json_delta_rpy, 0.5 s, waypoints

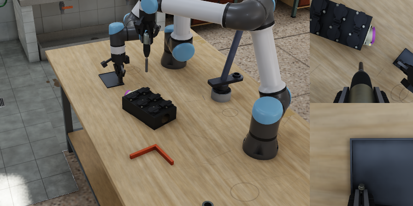R 425 -322 790, 0 15 -99, 1 -99 -15, 3. L 343 -164 1076, 2 1 -100, 62 -78 0, 34. Camera 1084 1538 1946, -35 -76 -55, -91 41 2

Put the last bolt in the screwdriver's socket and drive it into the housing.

{"right": {"position": {"x": -1.8, "y": 2.3, "z": 18.4}, "rotation": {"roll": 0.8, "pitch": 1.2, "yaw": 3.0}, "grip": 0.00}, "left": {"position": {"x": 0.1, "y": 0.1, "z": 1.1}, "grip": 0.28}}
